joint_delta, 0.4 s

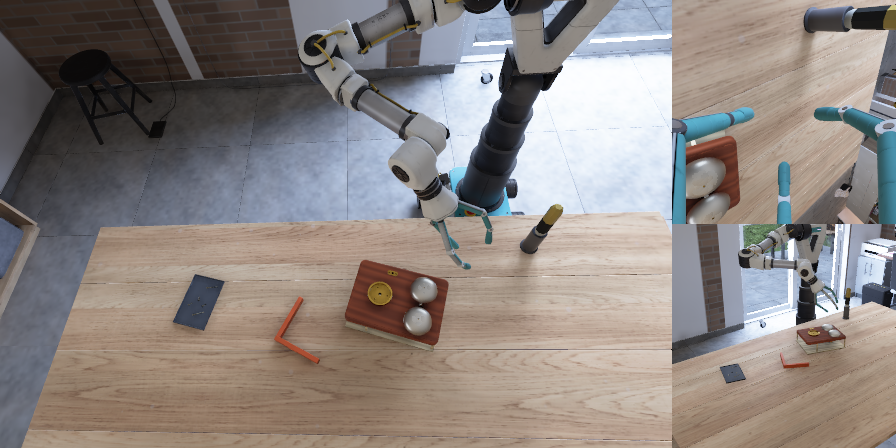R joints 27 74 -41 128 77 -50 -1, 511 -220 918, 34 52 -78, 59 53 61, 80, tips 0 -46 199, 40 23 200, -40 23 199. Torso joints 397. Base. Camera 936 -462 1808, -49 -9 -86, -2 100 -9

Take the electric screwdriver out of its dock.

R356553504544510778697501t500500500i500500500m500500500 B500500500
